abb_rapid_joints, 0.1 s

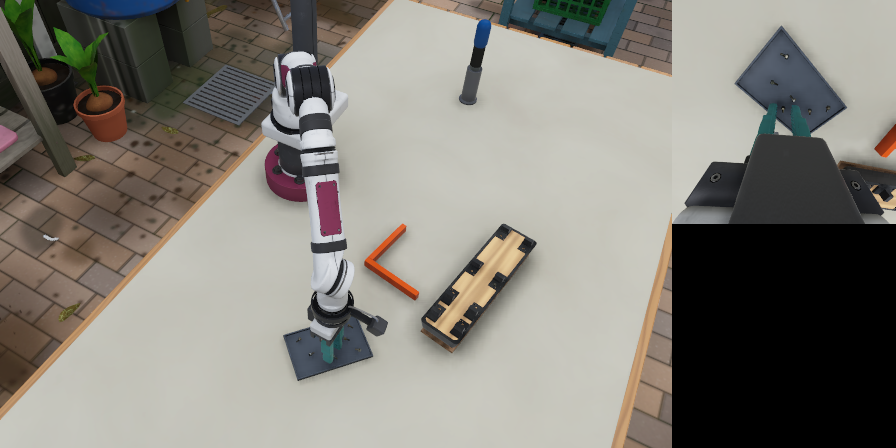R joints 52 53 82 -14 52 116, 295 -373 788, 0 0 -100, 3 100 0, 20. Camera 539 -804 1764, -31 55 -78, 87 49 1
MoveAbsJ [51.6,52.7,82.5,-13.7,52.3,115.9], vmax, fine, tool0;
g_MoveTo 20.3;

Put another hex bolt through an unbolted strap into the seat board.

MoveAbsJ [51.6,52.7,82.5,-13.7,52.2,115.9], vmax, fine, tool0;
g_MoveTo 17.3;
